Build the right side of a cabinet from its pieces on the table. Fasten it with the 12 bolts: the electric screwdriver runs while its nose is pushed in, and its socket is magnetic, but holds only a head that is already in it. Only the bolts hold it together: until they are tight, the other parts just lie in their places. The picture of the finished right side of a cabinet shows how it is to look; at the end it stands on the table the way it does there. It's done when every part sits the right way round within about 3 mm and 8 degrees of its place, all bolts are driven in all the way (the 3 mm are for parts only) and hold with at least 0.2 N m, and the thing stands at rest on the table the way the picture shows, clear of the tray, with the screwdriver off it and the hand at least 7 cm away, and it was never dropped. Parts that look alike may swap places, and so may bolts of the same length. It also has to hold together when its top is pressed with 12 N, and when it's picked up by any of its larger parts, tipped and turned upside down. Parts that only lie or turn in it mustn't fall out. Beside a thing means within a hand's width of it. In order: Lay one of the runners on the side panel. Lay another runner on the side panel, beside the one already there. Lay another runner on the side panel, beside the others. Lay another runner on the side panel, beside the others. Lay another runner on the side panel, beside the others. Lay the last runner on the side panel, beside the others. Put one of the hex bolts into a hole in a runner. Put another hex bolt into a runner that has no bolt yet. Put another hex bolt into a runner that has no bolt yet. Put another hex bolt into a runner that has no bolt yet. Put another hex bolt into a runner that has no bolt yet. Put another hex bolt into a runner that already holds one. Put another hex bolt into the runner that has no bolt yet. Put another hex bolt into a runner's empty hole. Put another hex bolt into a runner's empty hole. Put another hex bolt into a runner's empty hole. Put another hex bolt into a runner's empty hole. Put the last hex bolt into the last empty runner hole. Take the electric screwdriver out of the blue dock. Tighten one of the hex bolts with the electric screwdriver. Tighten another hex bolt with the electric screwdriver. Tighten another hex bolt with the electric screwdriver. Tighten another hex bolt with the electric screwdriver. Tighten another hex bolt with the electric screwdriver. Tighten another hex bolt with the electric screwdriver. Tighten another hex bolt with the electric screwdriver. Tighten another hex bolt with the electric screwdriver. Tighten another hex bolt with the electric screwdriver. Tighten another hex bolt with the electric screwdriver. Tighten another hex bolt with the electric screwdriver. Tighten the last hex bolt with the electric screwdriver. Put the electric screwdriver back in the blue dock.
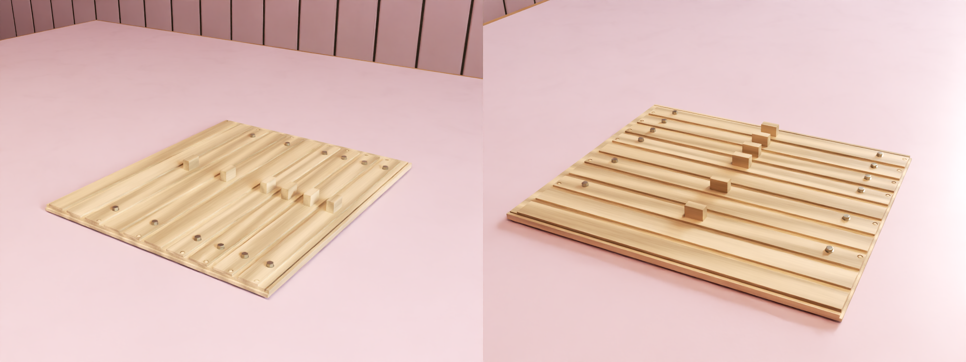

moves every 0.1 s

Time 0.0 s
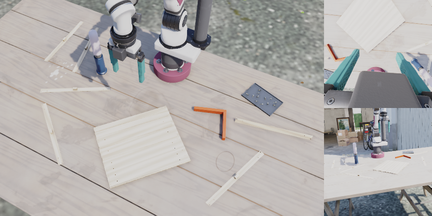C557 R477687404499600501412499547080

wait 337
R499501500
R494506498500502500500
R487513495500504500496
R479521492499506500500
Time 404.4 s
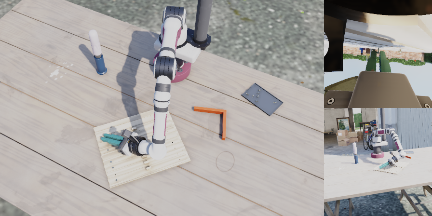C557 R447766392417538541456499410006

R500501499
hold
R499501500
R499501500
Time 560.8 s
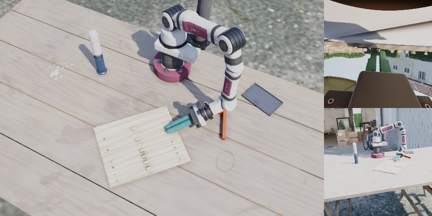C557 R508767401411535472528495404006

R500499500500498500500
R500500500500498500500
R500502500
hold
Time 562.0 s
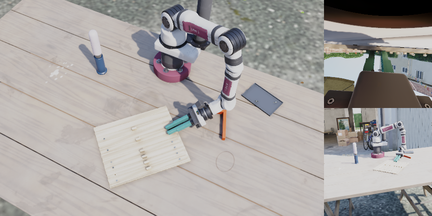C557 R508767401411535470530495405013

hold
hold
hold
hold
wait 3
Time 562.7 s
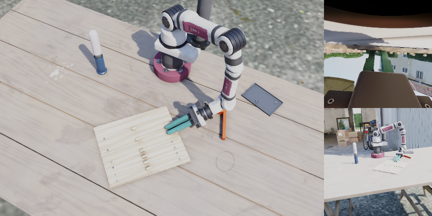C557 R508767401411535470530495405013

hold
hold
hold
hold
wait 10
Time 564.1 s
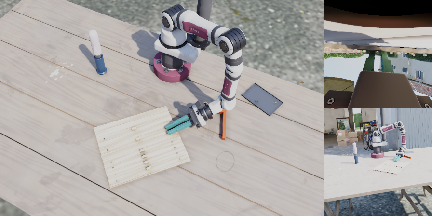C557 R508767401411535470530495405013

hold
hold
hold
hold
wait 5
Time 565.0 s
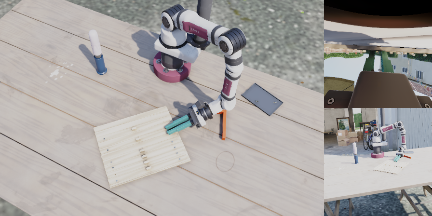C557 R508767401411535470530495405013

hold
hold
hold
hold
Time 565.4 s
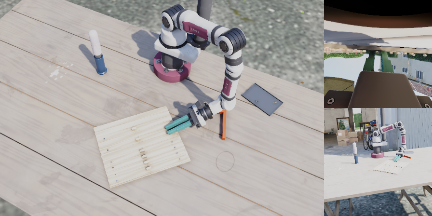C557 R508767401411535470530495405013

hold
hold
hold
hold
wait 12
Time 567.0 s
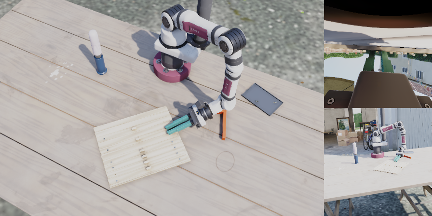C557 R508767401411535470530495405013

hold
hold
hold
hold
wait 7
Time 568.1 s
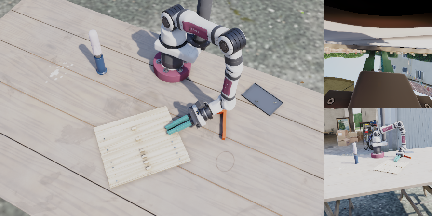C557 R508767401411535470530495405013

hold
hold
hold
hold
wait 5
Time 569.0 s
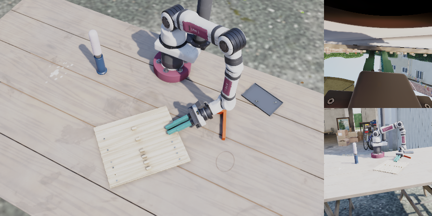C557 R508767401411535470530495405013

hold
hold
hold
hold
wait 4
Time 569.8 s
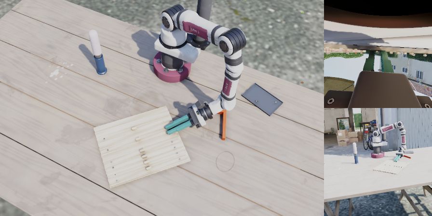C557 R508767401411535470530495405013

hold
hold
hold
hold
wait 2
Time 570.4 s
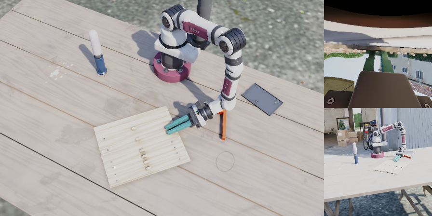C557 R508767401411535470530495405013

hold
R500498500
R500492500
R502485500499501499500
R508482498494502495500
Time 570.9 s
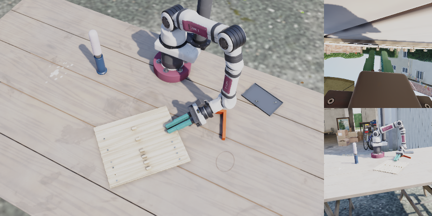C557 R508764401411536470530495405013

R515482496488504491500
R522486496482507487500
R526492496478509484500
R529496496477511483500
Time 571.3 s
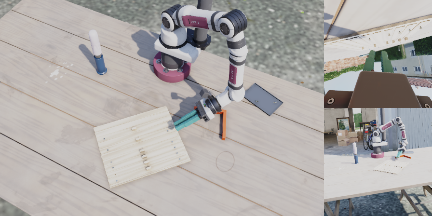C557 R517758400416544468517466408013

R531498496477513481500
R532499497478514481500
R533500498479514481500
R534502500480515480500
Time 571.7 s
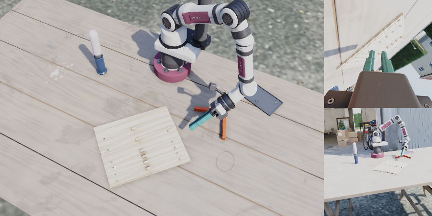C557 R529757399423555467490439422013

R535502501480517480500
R535502502481518480500
R536502504483518480500
R537501505484520480500
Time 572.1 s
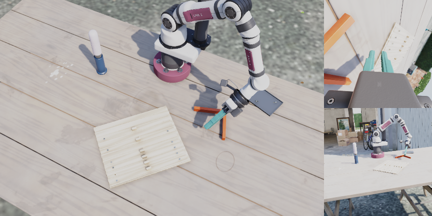C557 R547758400434568468448428454013

R537502506485521481503
R537503507485522481500
R538502509486522481500
R538502512488523481496
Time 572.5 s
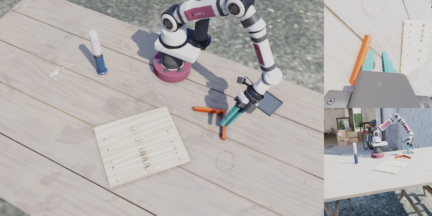C557 R563759403445578471420441492016

R538502514489524482500
R539502514490525482500
R539502515492526482500
R539501517493527483500
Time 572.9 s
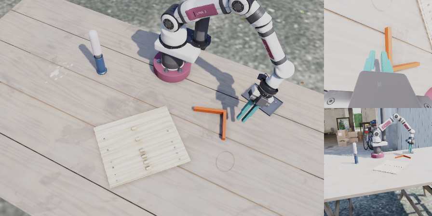C557 R581759409457587476412466533012

R539500520494528484500
R539501522495528485500
R539502523496529486500
R538501525497529487500
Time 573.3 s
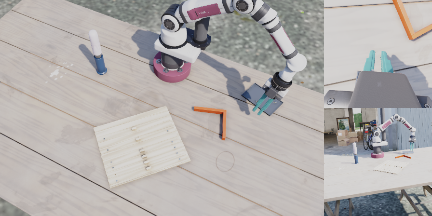C557 R598759418469594484429488570012

R537501527498530487500
R537503528499530488500
R536506528500530490500
R533512527501528492500
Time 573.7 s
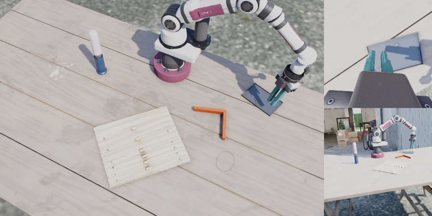C557 R614760430479598493467500594012

R528517524502523493500
R516519515501514495500
R506517506501506497500
R502510501
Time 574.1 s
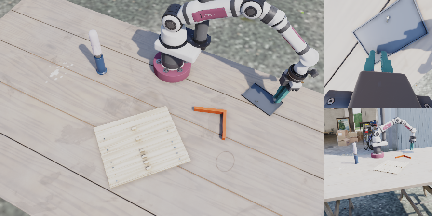C557 R622767437485599499490500599012

hold
hold
hold
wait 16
R500502500
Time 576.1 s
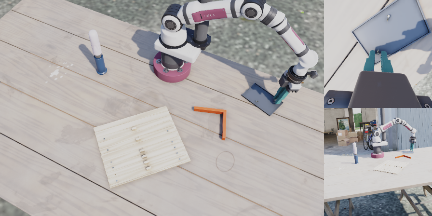C557 R622768437486599499490499599012

R500505500500499500500
R501507500
R500507500500499500500
hold
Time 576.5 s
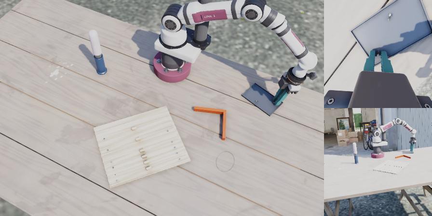C557 R622771437486599499488499599012

R500501500
hold
R500500500500500500494
hold
hold
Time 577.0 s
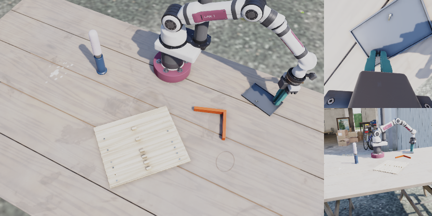C557 R622771437486599499488499599010

hold
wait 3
R498500500
R496499500
R496500500
